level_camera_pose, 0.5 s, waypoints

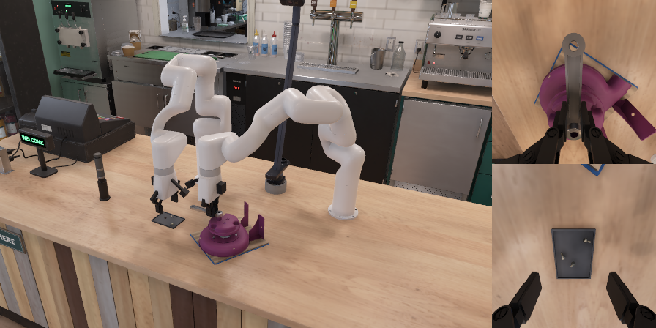R -312 884 1422, 0 100 0, -48 0 -87, 89. L -121 827 1301, 2 100 -2, 47 1 88, 17. Camera 962, 0 44 90, 100 0 0
R422721605500600500452500413089 L470707575502600498547501588017

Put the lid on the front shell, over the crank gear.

R422721605500600500452500412089 L470707575502600498547501588000
